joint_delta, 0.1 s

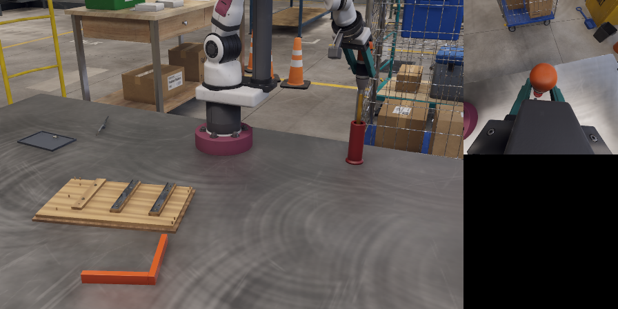R joints -72 13 111 22 75 -133, -37 377 1012, -58 19 -79, 31 95 0, 34. Camera 1176 582 1318, -82 -39 -41, -42 91 -1

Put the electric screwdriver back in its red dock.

R501520517524468481490
